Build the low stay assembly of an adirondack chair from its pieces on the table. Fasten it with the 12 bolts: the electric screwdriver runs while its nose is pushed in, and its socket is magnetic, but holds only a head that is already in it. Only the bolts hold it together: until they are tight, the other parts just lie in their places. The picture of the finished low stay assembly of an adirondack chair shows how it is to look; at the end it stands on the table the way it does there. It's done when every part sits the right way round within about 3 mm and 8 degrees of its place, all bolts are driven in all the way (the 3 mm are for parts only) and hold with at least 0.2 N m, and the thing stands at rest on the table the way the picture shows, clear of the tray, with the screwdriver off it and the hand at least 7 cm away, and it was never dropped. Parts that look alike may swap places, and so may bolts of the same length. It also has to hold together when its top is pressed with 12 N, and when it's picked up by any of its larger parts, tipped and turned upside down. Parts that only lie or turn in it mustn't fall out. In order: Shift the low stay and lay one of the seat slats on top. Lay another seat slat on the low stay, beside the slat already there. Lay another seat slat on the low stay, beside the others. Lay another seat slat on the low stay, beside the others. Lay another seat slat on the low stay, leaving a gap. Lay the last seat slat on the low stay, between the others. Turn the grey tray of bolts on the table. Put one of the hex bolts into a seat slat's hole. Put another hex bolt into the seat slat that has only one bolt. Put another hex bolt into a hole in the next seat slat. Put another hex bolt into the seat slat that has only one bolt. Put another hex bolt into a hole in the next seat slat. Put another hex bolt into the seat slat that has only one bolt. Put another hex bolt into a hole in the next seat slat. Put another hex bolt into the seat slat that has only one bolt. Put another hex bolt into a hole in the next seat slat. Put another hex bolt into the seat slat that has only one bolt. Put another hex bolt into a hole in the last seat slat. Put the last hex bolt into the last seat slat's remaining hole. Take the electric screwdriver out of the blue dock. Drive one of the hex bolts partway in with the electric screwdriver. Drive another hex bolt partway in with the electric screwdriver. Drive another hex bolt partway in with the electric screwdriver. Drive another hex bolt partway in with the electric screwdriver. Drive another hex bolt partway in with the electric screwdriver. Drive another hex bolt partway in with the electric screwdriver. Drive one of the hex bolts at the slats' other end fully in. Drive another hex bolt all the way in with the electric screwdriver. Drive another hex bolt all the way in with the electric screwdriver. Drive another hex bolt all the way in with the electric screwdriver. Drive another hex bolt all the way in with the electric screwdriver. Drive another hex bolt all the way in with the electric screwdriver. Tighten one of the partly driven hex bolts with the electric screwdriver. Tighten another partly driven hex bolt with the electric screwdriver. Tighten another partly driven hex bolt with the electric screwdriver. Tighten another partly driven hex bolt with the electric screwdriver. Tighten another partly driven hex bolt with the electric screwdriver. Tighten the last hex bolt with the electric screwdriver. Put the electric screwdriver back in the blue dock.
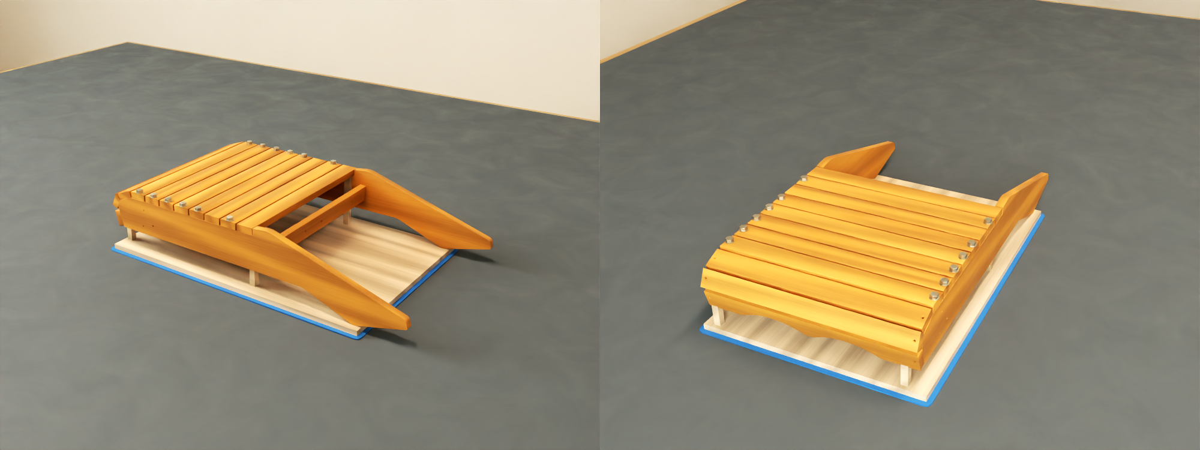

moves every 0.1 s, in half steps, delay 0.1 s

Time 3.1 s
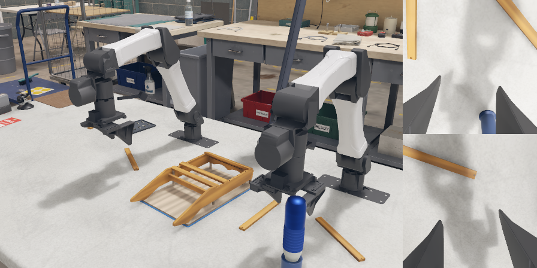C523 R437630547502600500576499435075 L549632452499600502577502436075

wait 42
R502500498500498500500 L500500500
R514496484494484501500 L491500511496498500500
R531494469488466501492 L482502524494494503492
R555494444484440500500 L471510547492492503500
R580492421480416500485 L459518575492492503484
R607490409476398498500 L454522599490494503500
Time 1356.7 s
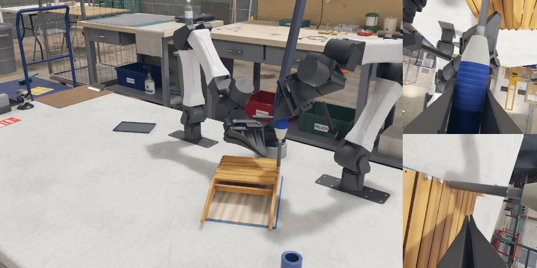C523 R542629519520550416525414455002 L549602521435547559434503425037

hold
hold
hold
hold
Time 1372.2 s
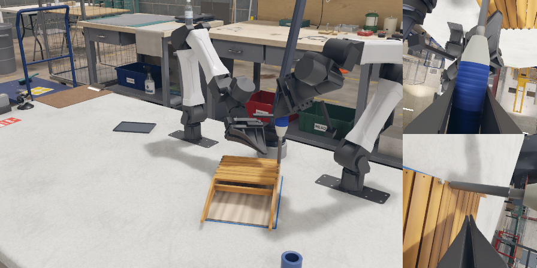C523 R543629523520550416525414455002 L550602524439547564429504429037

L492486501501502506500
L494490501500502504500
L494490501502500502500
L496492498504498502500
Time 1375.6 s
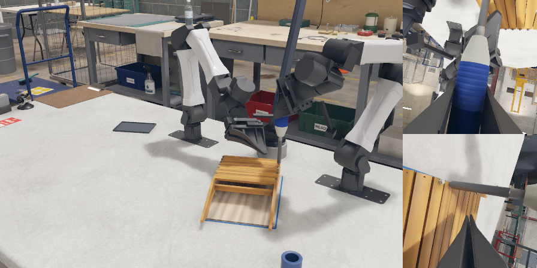C523 R543629523520550416525414455002 L550602524438546564430505429037

hold
L496494500
L500500498498500500500
L504510496498498496500
L503518494497498490500
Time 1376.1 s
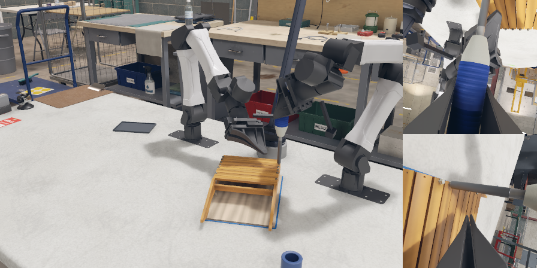C523 R543629523520550416525414455002 L550602524438546564430505429037

L501526492499498486500
L501532490498498484500
L501534486498496482500
L503534486496496482500
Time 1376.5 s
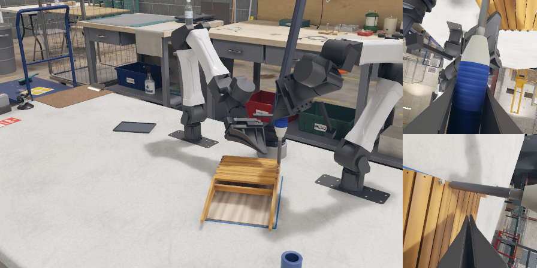C523 R543630523520550416525414455002 L550603524439547564430507429037

L505536485496496482500
hold
hold
hold
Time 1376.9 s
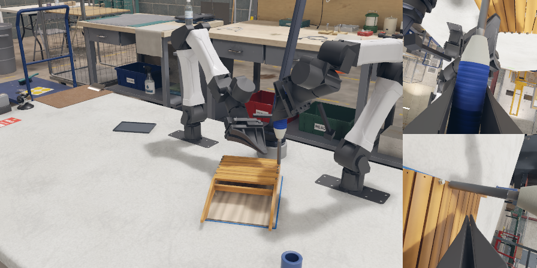C523 R543630523520550416525414455002 L549604523440548564431509429037

hold
hold
L509530487
hold
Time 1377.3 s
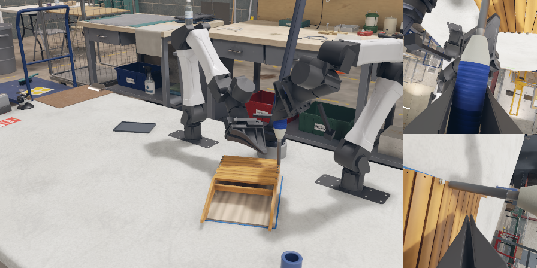C523 R543630523520550416525414455002 L549604523440548564431509429037

hold
L509530489
L509530489494498484500
hold
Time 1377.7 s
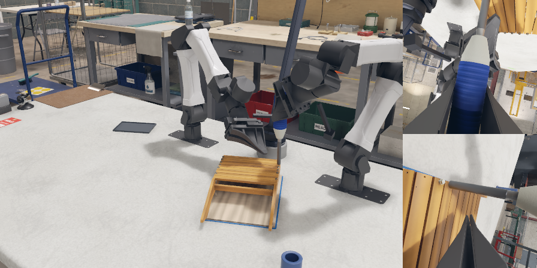C523 R543630523520550416525414455002 L549604523440548564431509429037

hold
hold
L509528489
hold
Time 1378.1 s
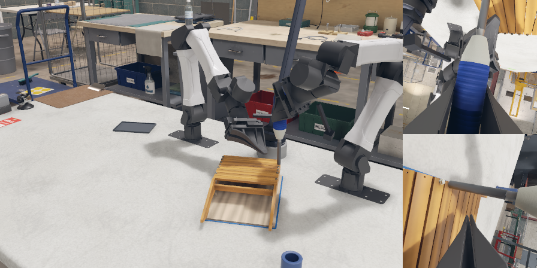C523 R543630523520550416525414455002 L549604523441548565431510429037

L509528487
hold
L509530487
hold
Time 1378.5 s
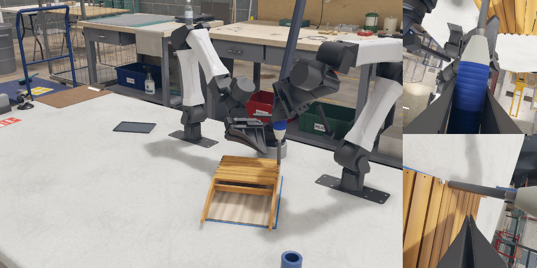C523 R543630523520550416525414455002 L549604523441548565431510429037

L509528489
hold
L509530487
hold
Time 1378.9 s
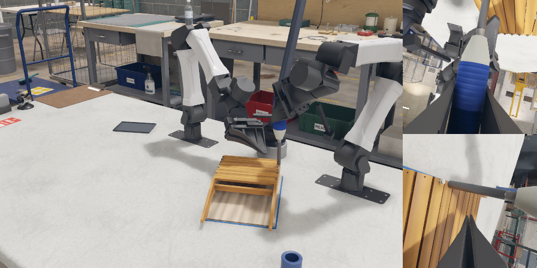C523 R543630523520550416525414455002 L549604523441548565430510429037

hold
L507530487
L507530487494498484500
hold
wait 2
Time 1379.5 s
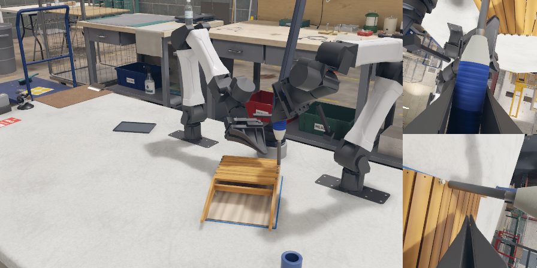C523 R543630523520550416525414455002 L548605523441548565431511429037

hold
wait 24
L507516493493498493500
L504496500494500503500
L501478506497502512500
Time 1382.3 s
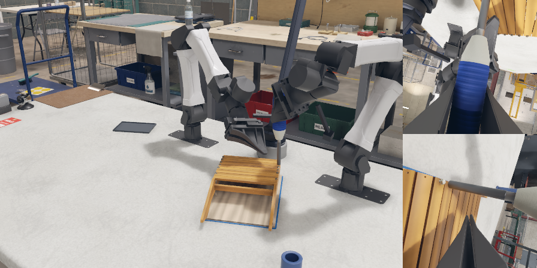C523 R543630523520550416525414455002 L548605523441548565431511429037

L495458513500506522500
L492446517501508528500
L490440517503508532500
L488434517503510534500
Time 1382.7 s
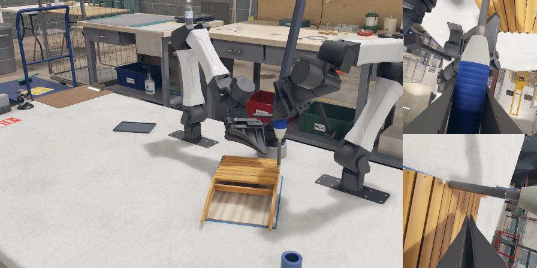C523 R543630523520550416525414455002 L549603524440547565430509429037

L490432517502510536500
L492436517499508534500
L495444515495506533500
L503448512491504531500
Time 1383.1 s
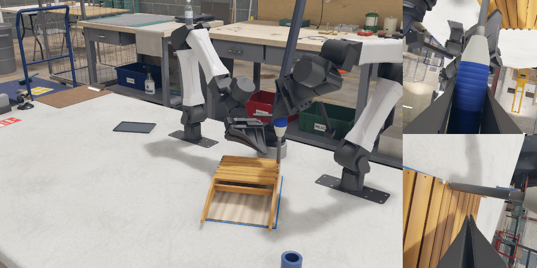C523 R543630523520550416525414455002 L550601524439545565430506429037

L509446511487504533500
L509450509487504531500
hold
R495502511 L497454512492508525500
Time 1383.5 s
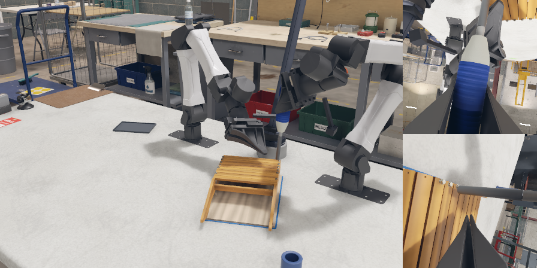C523 R543630523520550416525414455002 L552598525435543563429498429037

R495504515502504500500 L492446519495514529500
R496504519 L488442523495518531500
R496504524 L487440525495520533500
R499506528502504500500 L487438527495522535500
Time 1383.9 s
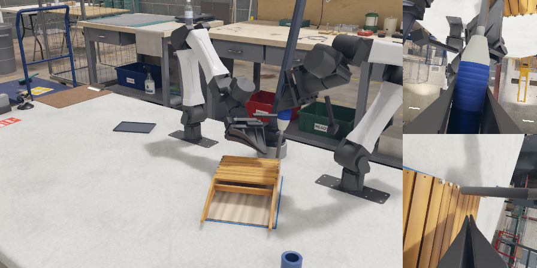C523 R544629524520550416525414455002 L553597527436543564428494431037

R499506530 L487440527495522533500
R499506528 L487442527497520532500
R498506522502502502500 L487442529497520532500
L490454525500516524500
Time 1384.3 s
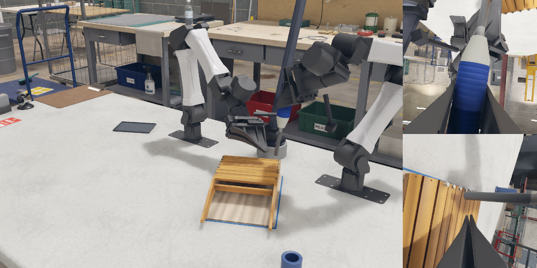C523 R544629526520550416525414455002 L553596528438542566425492434037

L494472517501510514500
L497492510504506502500
L498508504507502491500
L500518504509500485500
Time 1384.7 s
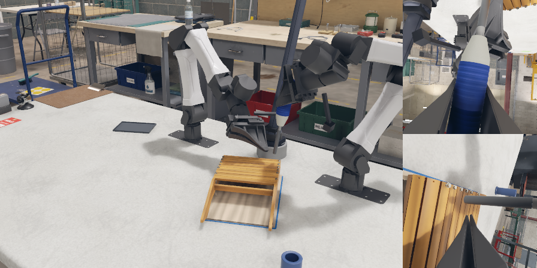C523 R545629527520550416525414455002 L553596530439542568423490437037

L503518506509500485500
L503514506
L503508508
L501502510504502500500
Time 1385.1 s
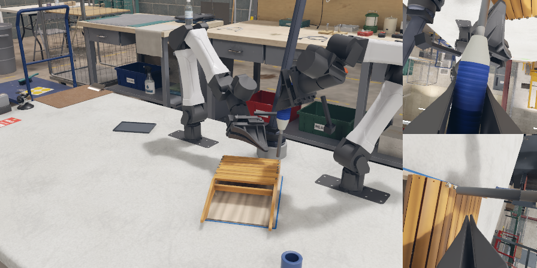C523 R545629527520550416525414455002 L553599530442545568423498436037

hold
hold
hold
hold
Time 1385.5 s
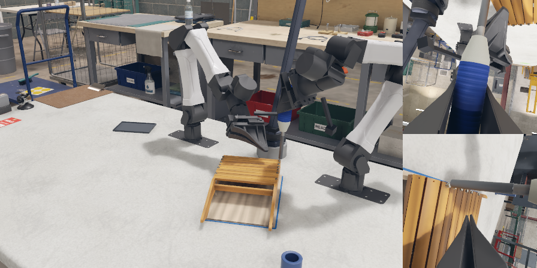C523 R545629527520550416525414455002 L554601530443546568423501436037

hold
L495490507503504506500
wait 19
L497484506501504510500
L499468508500504518500
L499458510498506524500
L499456510
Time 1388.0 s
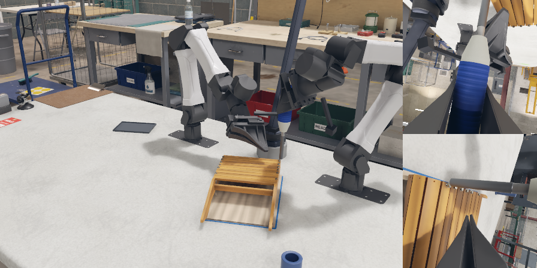C523 R545629527520550416525414455002 L554600530443546568423501436037

L497452508499506526500
L492442503497504528500
L488444499497504526500
L486464505500506518500
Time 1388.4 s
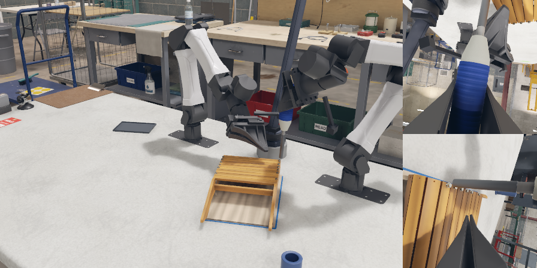C523 R545629527520550416525414455002 L554599530441545567424497435037

L487484511503510512500
L487494515507512507500
L487496513507512505500
L489496513
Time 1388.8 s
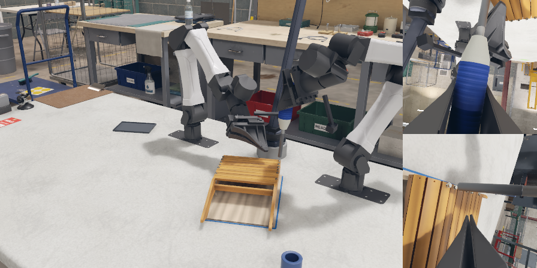C523 R545629527520550416525414455002 L554599530442546568423497436037

hold
hold
hold
L493486513505508512500
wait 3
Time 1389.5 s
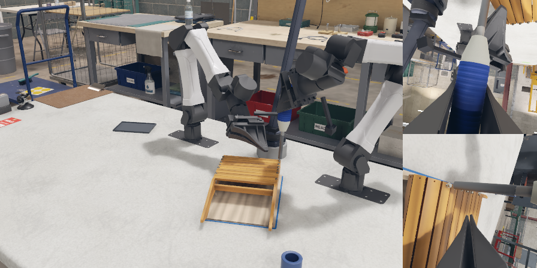C523 R545629527520550416525414455002 L554600530444546568422499437037

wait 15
L491482513
L493476513503508514500
L493470513502508516500
L493468513502510518500
L493468513500510520500
L493468515500512520500
hold
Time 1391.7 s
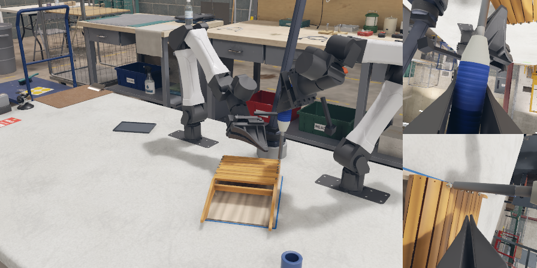C523 R545629527520550416525414455002 L554600530444546569422498438037

L494468517
L493470515
L491472513503510514500
L487476511503508512500
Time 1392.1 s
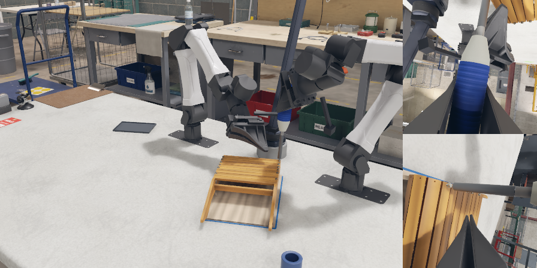C523 R545629527520550416525414455002 L554600530445546569421497439037

L485480510505508510500
L485484508505508506500
L484486506505506506500
L486486505505506506500
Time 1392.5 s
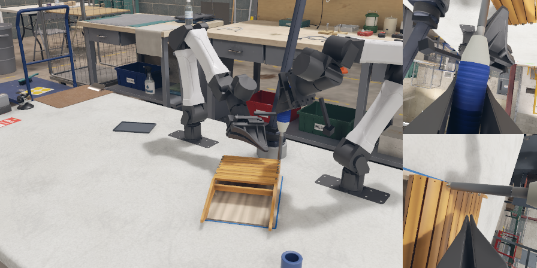C523 R545629527520550416525414455002 L553601530446547570420499439037

L488482505
hold
hold
hold
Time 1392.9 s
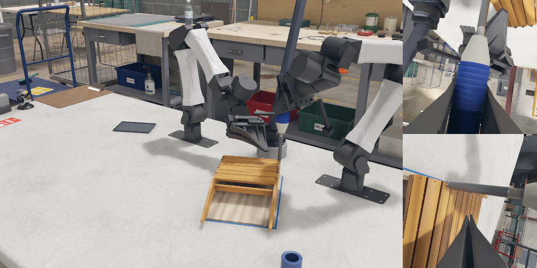C523 R545629527520550416525414455002 L553602530447547570420501439037

hold
hold
hold
hold
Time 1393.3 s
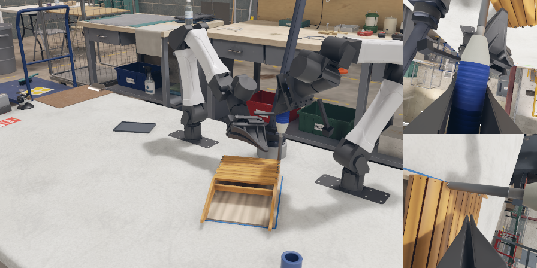C523 R545629527520550416525414455002 L553602530447547570420501439037

hold
hold
hold
hold
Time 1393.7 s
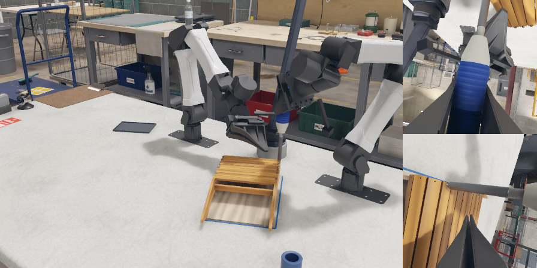C523 R545629527520550416525414455002 L552602530447547570420501439037

hold
hold
hold
hold
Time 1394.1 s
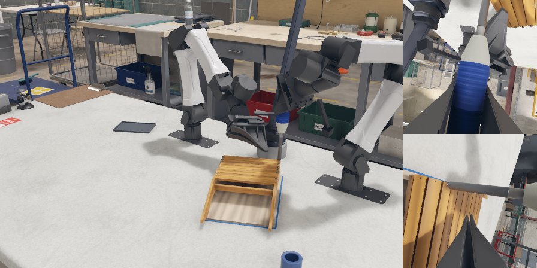C523 R545629527520550416525414455002 L552602530447547570420501439037

hold
hold
hold
L493482507503504510500
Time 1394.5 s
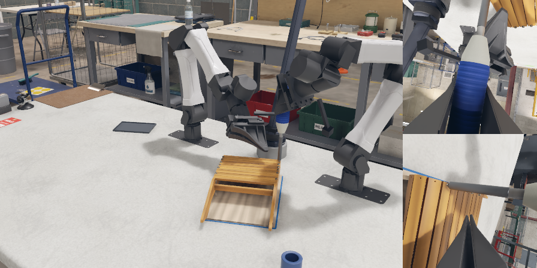C523 R545629527520550416525414455002 L552602530447547570420501439037

L494488505503504506500
L496492502502502504500
L496492498504498502500
L496492498
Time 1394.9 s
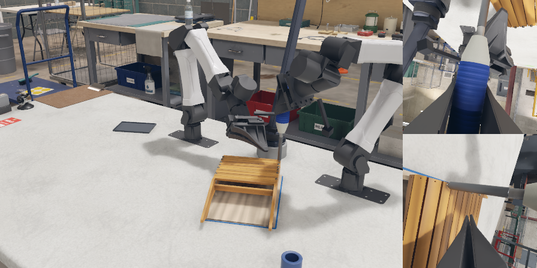C523 R545629527520550416525414455002 L552602530447547570421501439037

L496492498504498502500
hold
L494492499502498502500
L494494497
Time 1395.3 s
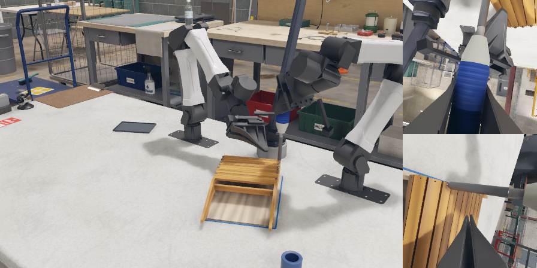C523 R545629527520550416525414455002 L552602530446547570421501439037

L493496495500496502500
hold
hold
L494496497500498502500
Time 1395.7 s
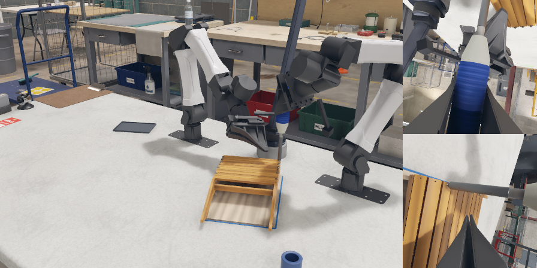C523 R545629527520550416525414455002 L552602530446547570421502438037

L494494501500500502500
L496492504502502504500
hold
L494492505502502504500
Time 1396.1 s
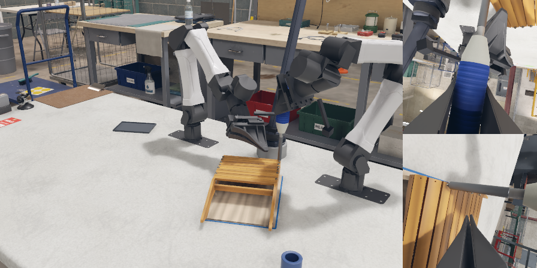C523 R545629527520550416525414455002 L552602530447547570421502439037

hold
hold
L494492503
hold
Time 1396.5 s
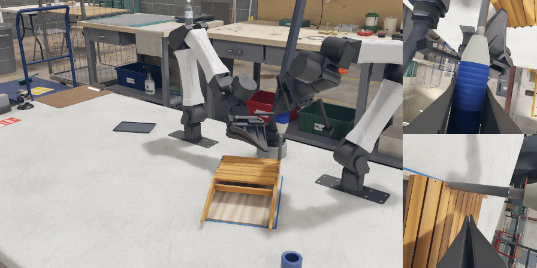C523 R545629527520550416525414455002 L552602530447547570421502439037

hold
hold
hold
hold
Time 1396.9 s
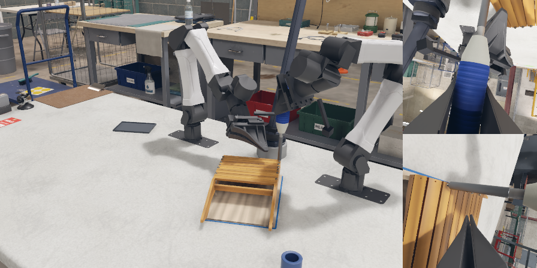C523 R545629527520550416525414455002 L552602530447547570421502439037

hold
hold
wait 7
L498496502500502502500
L502504500500500498500
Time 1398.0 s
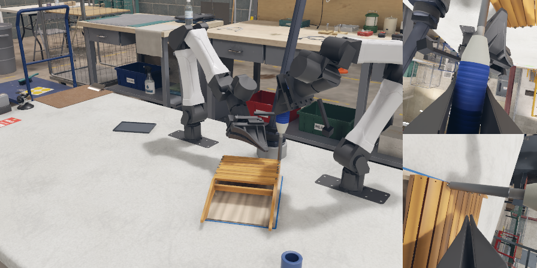C523 R545629527520550416525414455002 L552602530447547570421502439037

L506512497497498492500
L503520494499498488500
L503526492498498484500
L501532490498498482500
